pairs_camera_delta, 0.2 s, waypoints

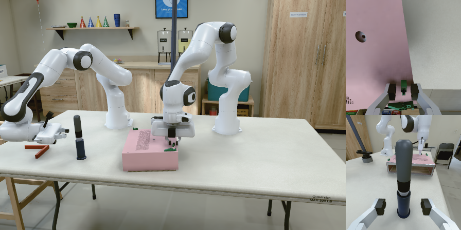R -525 89 1366, 98 2 18, 16 29 -94, 59. L 3 130 1302, 2 96 29, 99 3 -15, 24. Camera 617, -1 -96 -29

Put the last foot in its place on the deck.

R: position x=+0 y=+0 z=+0 | L: position x=+0 y=+0 z=+0 grip=-24
